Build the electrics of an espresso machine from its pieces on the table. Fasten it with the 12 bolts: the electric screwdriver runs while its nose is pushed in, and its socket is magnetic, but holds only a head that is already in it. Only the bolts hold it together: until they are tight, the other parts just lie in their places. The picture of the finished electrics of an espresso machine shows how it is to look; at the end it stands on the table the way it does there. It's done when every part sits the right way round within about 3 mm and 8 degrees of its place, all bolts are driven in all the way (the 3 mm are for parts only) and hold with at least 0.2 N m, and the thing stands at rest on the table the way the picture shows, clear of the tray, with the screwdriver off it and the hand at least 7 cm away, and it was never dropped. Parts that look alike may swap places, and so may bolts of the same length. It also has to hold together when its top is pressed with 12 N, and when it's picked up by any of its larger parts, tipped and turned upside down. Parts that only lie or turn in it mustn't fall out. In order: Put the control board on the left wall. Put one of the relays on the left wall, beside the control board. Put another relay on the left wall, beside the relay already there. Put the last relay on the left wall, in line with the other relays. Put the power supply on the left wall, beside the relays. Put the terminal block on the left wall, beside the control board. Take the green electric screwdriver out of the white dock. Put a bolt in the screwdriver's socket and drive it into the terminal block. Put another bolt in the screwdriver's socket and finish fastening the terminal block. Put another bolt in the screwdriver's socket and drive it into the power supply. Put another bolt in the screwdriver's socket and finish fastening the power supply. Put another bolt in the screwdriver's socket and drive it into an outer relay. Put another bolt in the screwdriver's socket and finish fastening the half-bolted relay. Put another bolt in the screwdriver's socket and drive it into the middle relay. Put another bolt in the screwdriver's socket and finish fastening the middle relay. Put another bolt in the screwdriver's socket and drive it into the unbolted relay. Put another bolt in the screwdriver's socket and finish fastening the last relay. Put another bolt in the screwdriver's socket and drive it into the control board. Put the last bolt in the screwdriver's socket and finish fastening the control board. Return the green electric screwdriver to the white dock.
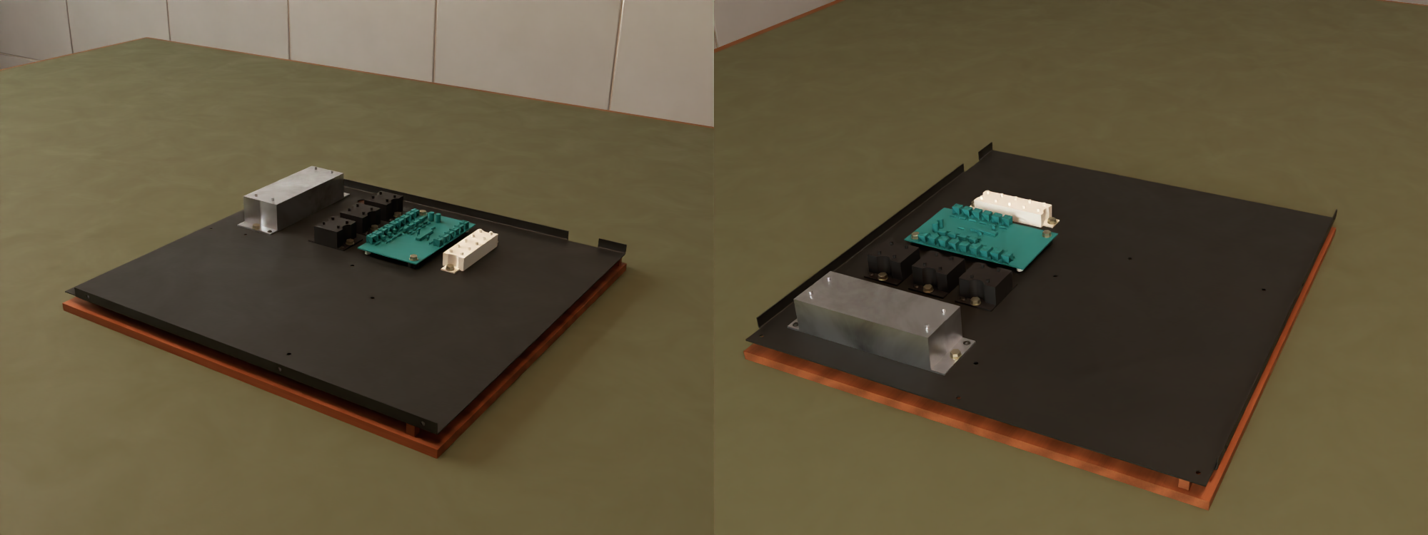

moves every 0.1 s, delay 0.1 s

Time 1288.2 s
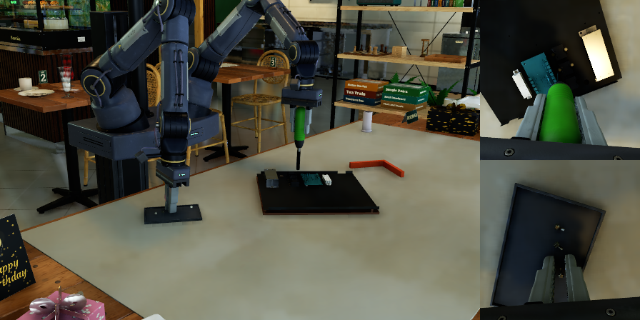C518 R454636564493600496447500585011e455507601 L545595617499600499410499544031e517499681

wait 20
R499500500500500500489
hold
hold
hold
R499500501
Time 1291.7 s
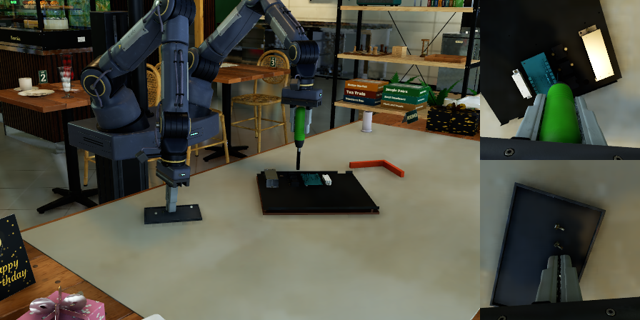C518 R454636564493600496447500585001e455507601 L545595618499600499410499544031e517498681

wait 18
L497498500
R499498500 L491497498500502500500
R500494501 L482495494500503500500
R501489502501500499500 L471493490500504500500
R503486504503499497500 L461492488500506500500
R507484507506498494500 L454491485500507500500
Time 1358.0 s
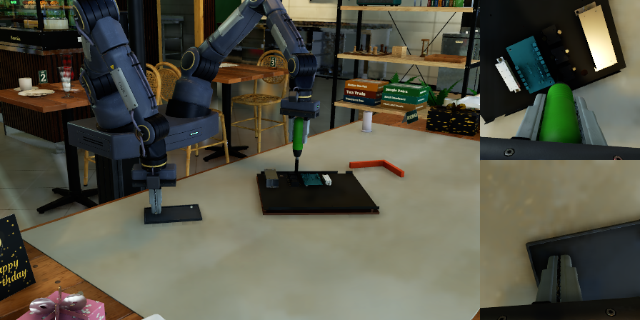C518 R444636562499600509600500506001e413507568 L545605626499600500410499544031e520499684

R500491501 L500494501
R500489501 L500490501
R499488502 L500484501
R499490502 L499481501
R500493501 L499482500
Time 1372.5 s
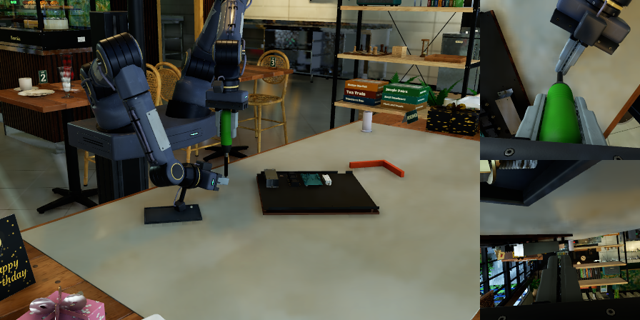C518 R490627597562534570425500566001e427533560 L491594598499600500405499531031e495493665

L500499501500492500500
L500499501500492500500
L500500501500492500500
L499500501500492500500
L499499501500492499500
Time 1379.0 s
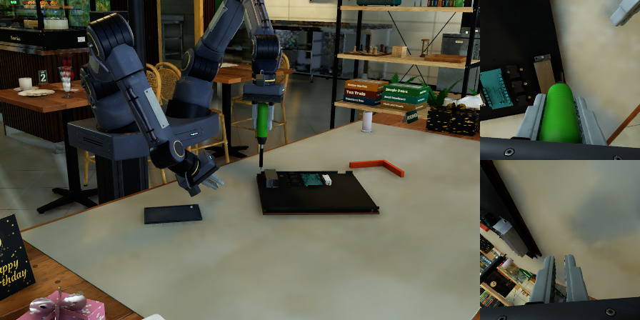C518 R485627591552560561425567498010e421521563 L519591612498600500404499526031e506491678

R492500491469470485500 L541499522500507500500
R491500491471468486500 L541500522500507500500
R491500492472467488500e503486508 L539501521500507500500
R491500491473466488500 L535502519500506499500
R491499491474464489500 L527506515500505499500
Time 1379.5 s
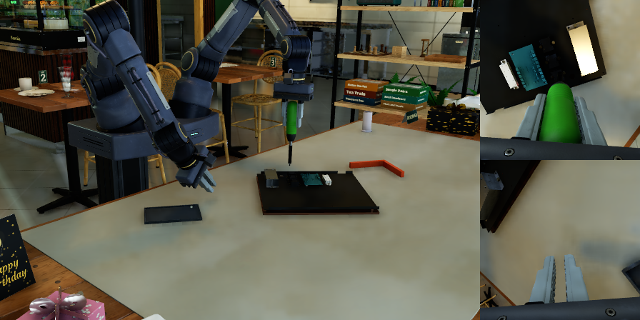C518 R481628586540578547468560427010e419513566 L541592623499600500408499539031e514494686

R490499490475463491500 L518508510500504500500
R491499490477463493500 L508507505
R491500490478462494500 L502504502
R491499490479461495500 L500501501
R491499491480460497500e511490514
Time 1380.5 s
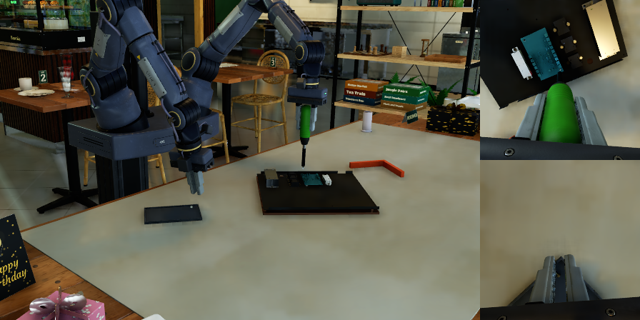C518 R471628575511598514592496461010e425503577 L550596628499600500410499544031e519497688

R492504492490466504500
R495507494493475503500
R497509497496484503500e514505503
R498509499498492501500
R499507500499498500500
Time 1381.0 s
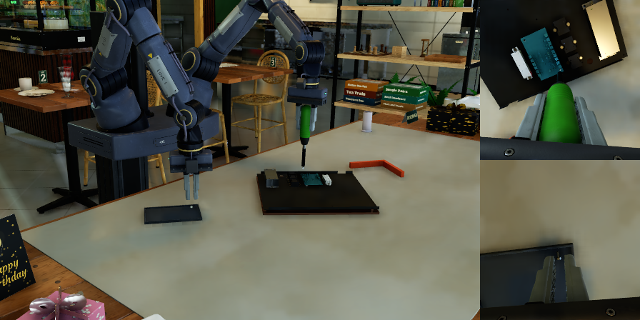C518 R468630571500600501599500517010e431503580 L550596628499600500410499544031e519497688

hold
hold
R499499501
hold
hold
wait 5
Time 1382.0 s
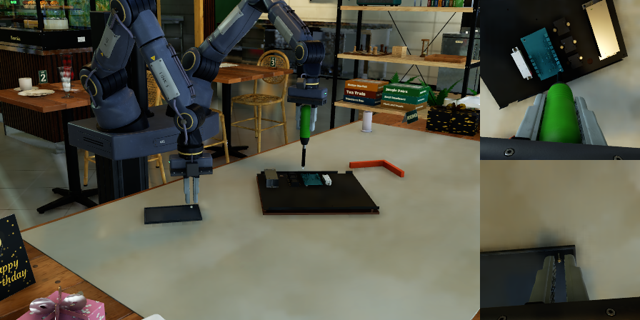C518 R467632571500600500598500518010e432504580 L550596628499600500410499544031e519497688

hold
hold
hold
hold
hold
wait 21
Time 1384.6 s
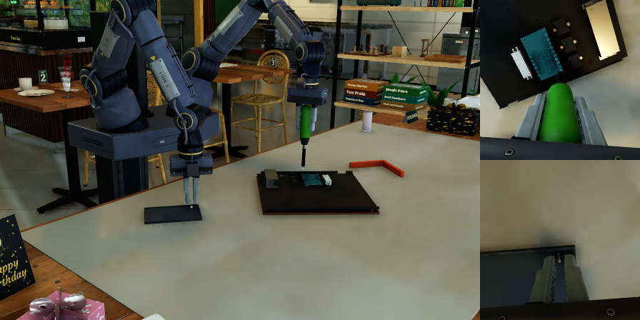C518 R467632571500600500598500518010e432504580 L550596628499600500410499544031e519497688

hold
hold
hold
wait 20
R499500501 L499499501
R499502501500499500500 L499500501
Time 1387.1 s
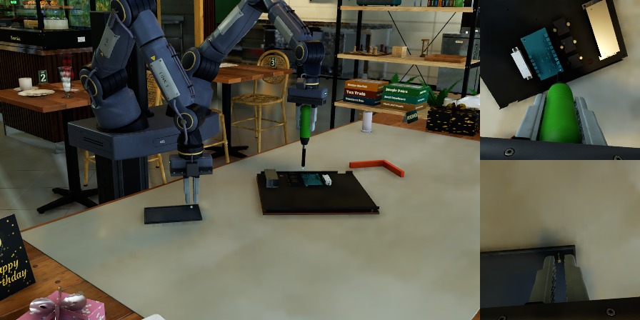C518 R467632571500600500598500518010e432504580 L550596628499600500410499544031e519497688

R499503501500498500500 L499502500
R499504501 L499505500
R499505501499499500500 L499506501
R498505501499499500500 L499506501
R499504501 L499505501
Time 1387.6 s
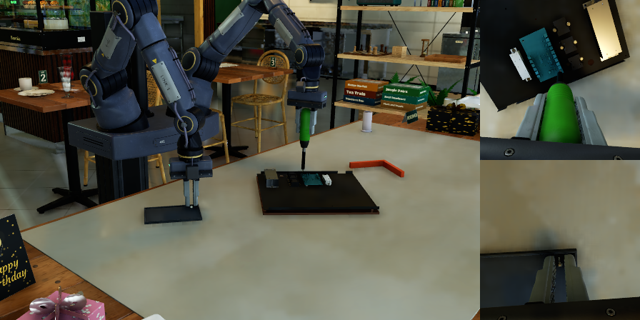C518 R467635571500600499598501521010e434505579 L550598628499600500410499544031e519497687

R499503500 L498503501
R499502500500500500497 L499502500
L499502500
L500501500
L499500501
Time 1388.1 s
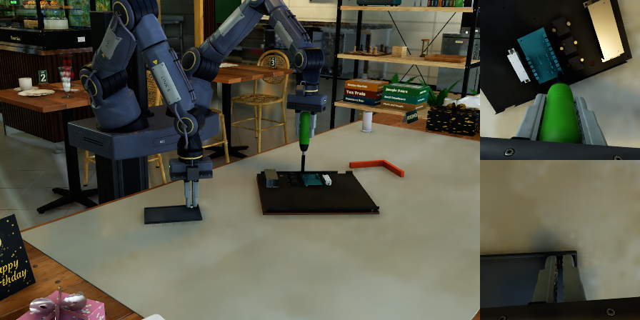C518 R467635571500600500598500521006e434506579 L550601628499600500410499544031e520499686

L499500501
R499502500500500500497
hold
hold
R498502500500500500507
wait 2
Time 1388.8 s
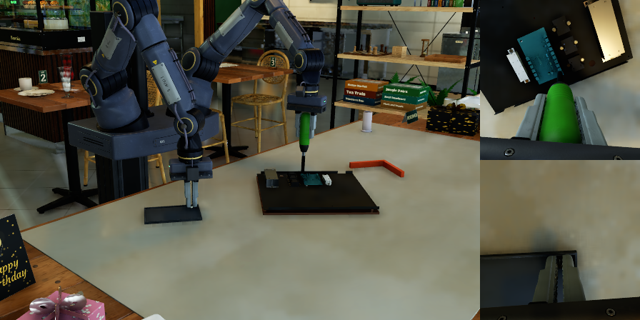C518 R467635571500600500598500521005e434506579 L550602628499600500410499544031e520499686

hold
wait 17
R499501500 L499498500
R499500500 L499498499
R498498500500505500500
R498495500500512500500 L499499500
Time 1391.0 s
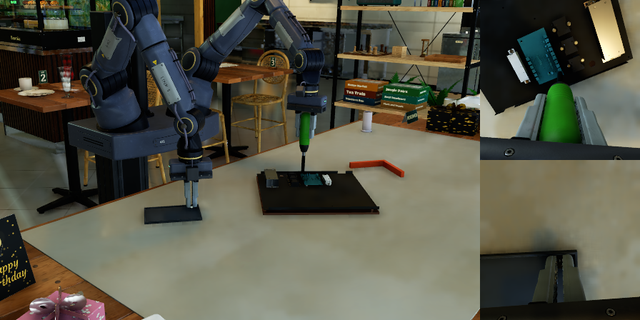C518 R467635571500600500598500520006e434506579 L550601628499600500410499544031e520499686

R499494499500523500500
R499495499500534500500 L499499501
R498498498500542500500 L499500501
R498499498500546500500
R498499498500548500500
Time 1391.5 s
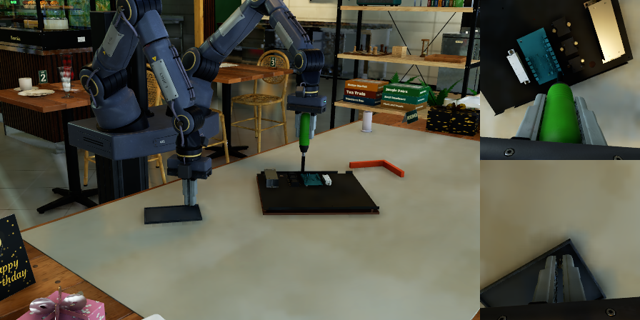C518 R466634570500600500593500464006e436504582 L550602628499600500410499544031e520499686

R498499498500549501500 L500500501
R498500498500549501500
R498500498499548500500
R498500498499546500500e513500512 L499500500
R497500498500546500500
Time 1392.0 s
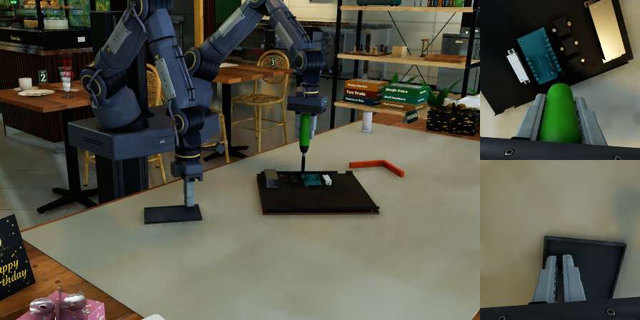C518 R466634569499600500527500404006e442503588 L550602628499600500410499544031e520499686

R498501498500539500500
R498503498500530500500
R498504499500519500500
R499504500500509500500
R499503500500503500500
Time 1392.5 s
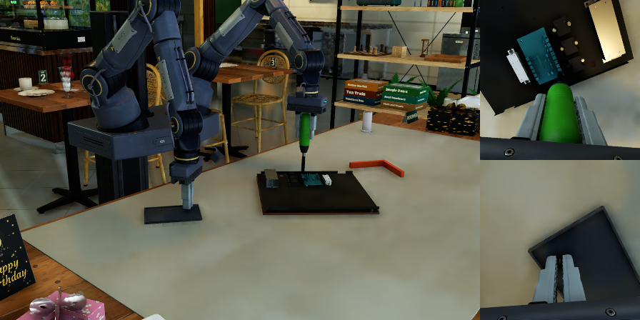C518 R465635568499600500471500404006e446504592 L550602628499600500410499544031e520499685

R499502500500501499514
R499502500500500499505
hold
hold
R500500501 L499500501
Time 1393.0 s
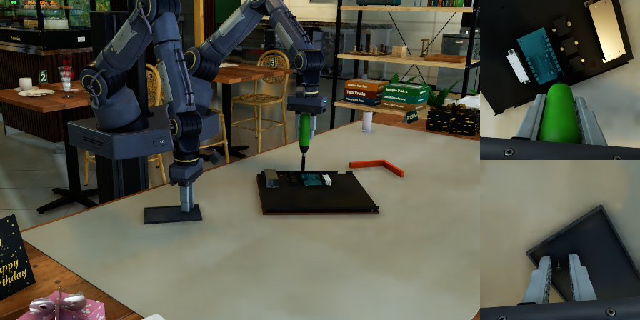C518 R465636568500600500469500405016e447505591 L550602628499600500410499544031e520499685

hold
hold
hold
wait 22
R501499500499501498500 L499501501
R502498500499502497500 L499502501
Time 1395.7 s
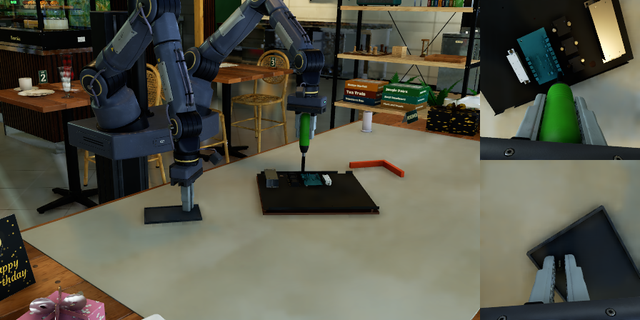C518 R466636568500600500470500405011e447505591 L550602628499600500410499544031e520499686

R503498500498502496500 L499504501
R504499500498502495500 L499505501
R503500500499502496500 L500505501
R501501499 L500505501
R501501500500500499500
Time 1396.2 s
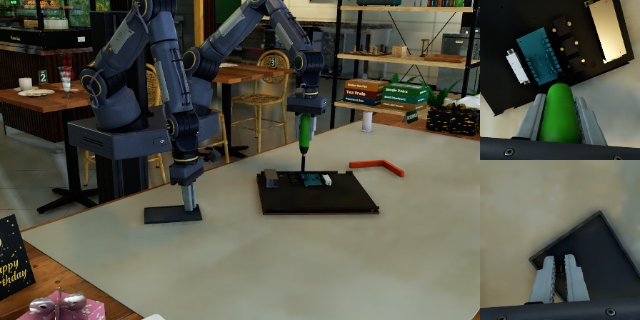C518 R467636568507600498466500406011e444504589 L550603628499600500410499544031e521499685

L499504501
hold
hold
hold
L499504501
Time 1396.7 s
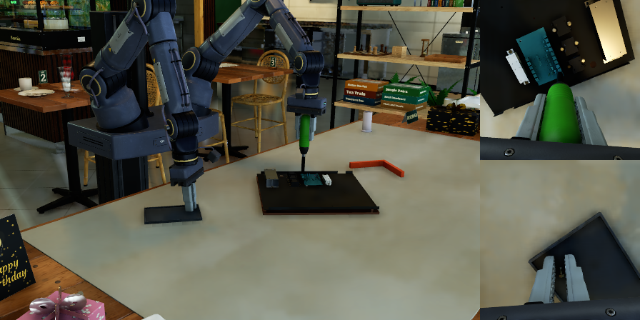C518 R468636567507600498466500406011e444504589 L550603628499600500410499544031e521500685

hold
hold
L499504501
hold
hold
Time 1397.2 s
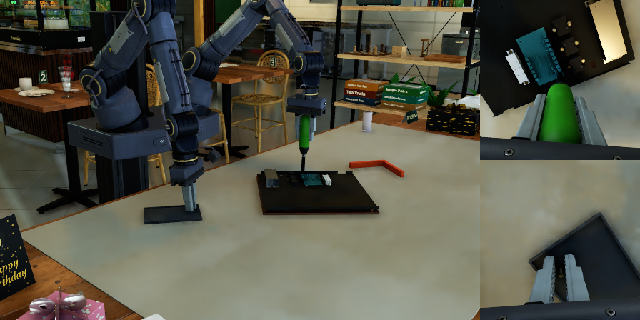C518 R468636567507600498466500406011e444504589 L550603628499600500410499544031e521500685

L500504501
hold
hold
L499504501
hold
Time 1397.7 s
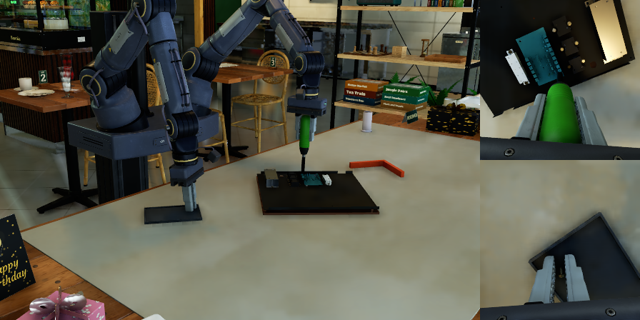C518 R468636567507600498466500406011e444504589 L550604628499600500410499544031e521500685

hold
hold
hold
hold
hold
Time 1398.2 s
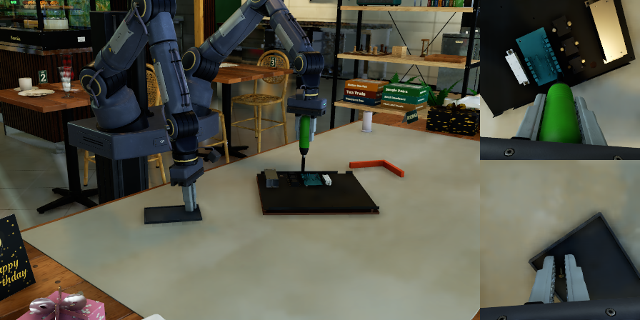C518 R468636567507600498466500406011e444504589 L550604628499600500410499544031e521500685

hold
hold
hold
hold
hold
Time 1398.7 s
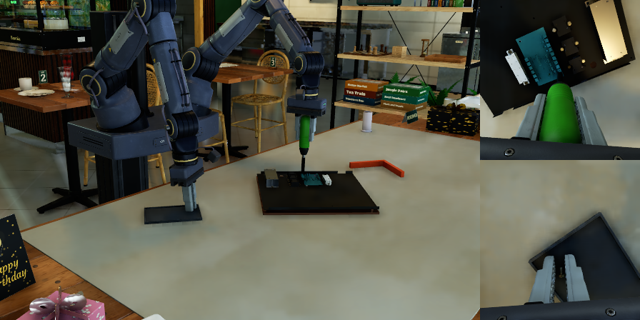C518 R468636567507600498466500406011e444504589 L550604628499600500410499544031e521500685

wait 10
R499500501499500500489
L500502501
R499500501500500500500 L500500501
L499498501
R500500500 L499495501
L499490501
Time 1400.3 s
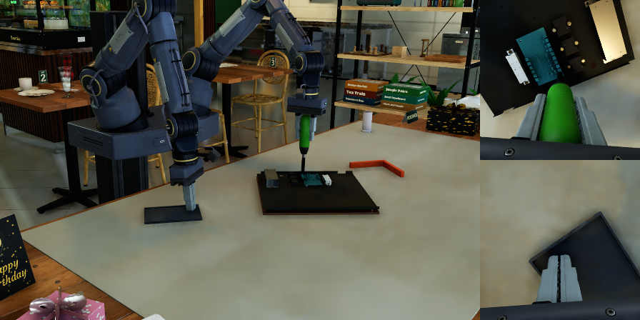C518 R468636568507600497466500406001e444504589 L550603628499600500410499544031e521499685

L499484501
L499480500
L499481500
L499485500
L500489500
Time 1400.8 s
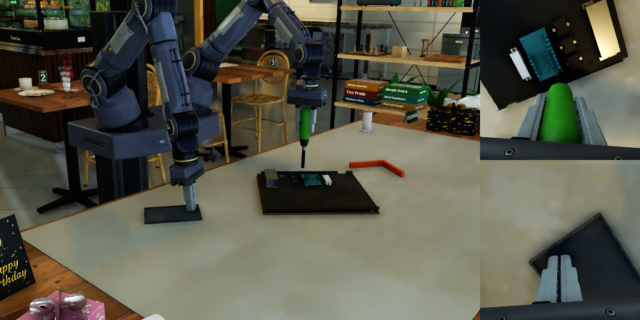C518 R468636567507600497466500406001e444504589 L550596628499600500410499544031e519497688

hold
hold
hold
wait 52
L498498500
R499498500 L493497497
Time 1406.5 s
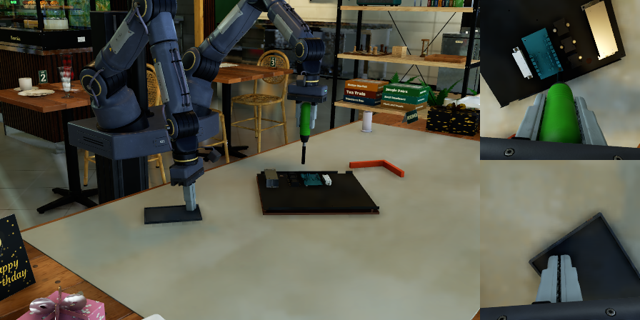C518 R468636567507600497466500406001e444504589 L550594628499600500410499544031e518496688

R499496500 L486496493500499500500
R499491501501501499500 L475495488500498500500
R500486503502503498500 L466493483499498500500
R502484505505509497500 L460492480500498500500
R505484507510514495500e485492495 L457492478500497500500
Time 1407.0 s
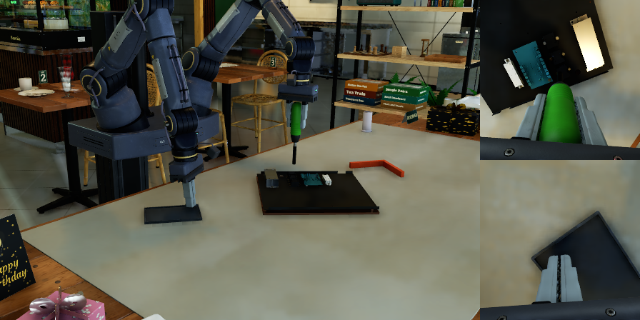C518 R468633568509600498464501407001e442502590 L541592623499600499409499542031e515494686

R508487510514520493500 L456492476500497500500
R510490513518525492500 L455491476500497500500
R510492515521528492500 L455492476500497500500
R510493515523528493500 L456493477500497500500
R511494516524527495500 L457492477500497500500
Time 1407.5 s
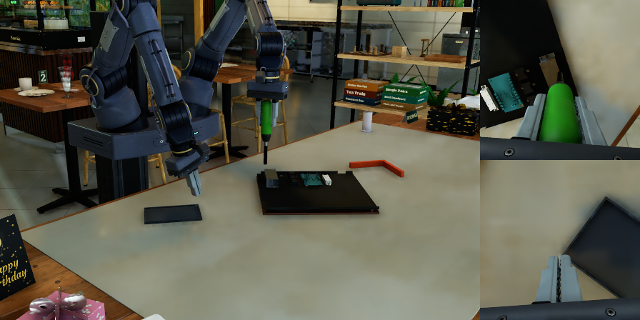C518 R472627574524595519433530432001e431500583 L517589610499600500407499537031e506491678

R511495516525526497500 L457492477499497500500
R510497515526525499500 L461495480499497501500
R510498515527524500500 L467498483500498501500
R510498515528522501500 L476503488500499500500
R509498515530521502500 L485507493
